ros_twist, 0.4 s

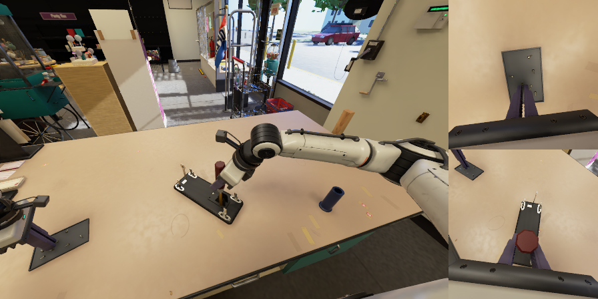R 471 -78 158, 34 36 -87, 72 -70 -1, 30. L 474 499 16, -1 5 -100, -93 -37 -1, 6. Base. Head -14 40. Camera 152 -22 575, 75 -19 -64, -25 -97 0

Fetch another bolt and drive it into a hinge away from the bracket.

right_twist: {linear: {x: 0.000, y: 0.000, z: 0.000}, angular: {x: 0.00, y: 0.00, z: 0.00}}
right_gripper: {position: 0.000}
left_twist: {linear: {x: -0.001, y: -0.001, z: 0.000}, angular: {x: 0.00, y: 0.00, z: 0.00}}
left_gripper: {position: 0.000}
cmd_vel: {linear: {x: 0.000, y: 0.000}, angular: {z: 0.000}}
head: {pan: 0.00, tilt: 0.00}
